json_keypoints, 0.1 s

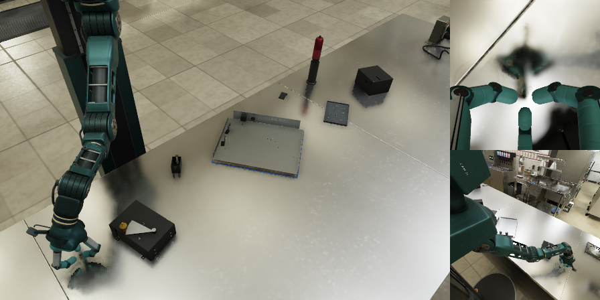R 514 -401 20, 0 1 -100, -30 96 1, 22, tips 0 -20 136, 17 10 136, -16 9 136. Base. Camera 1175 -422 932, -55 47 -69, 66 75 0
{"arm": {"points": [513.6, -402.2, 139.7, 520.0, -421.3, 19.6, 507.7, -381.4, 19.9], "thumb": [0.0, -19.6, 136.1], "index": [16.7, 9.6, 136.1], "middle": [-16.1, 9.3, 136.2]}, "base": [0.0, 0.0, 0.000]}

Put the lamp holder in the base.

{"arm": {"points": [513.3, -401.9, 135.1, 519.6, -420.9, 15.0, 507.4, -381.4, 15.2], "thumb": [0.0, -19.5, 136.1], "index": [16.3, 9.1, 136.0], "middle": [-16.4, 9.2, 136.1]}}
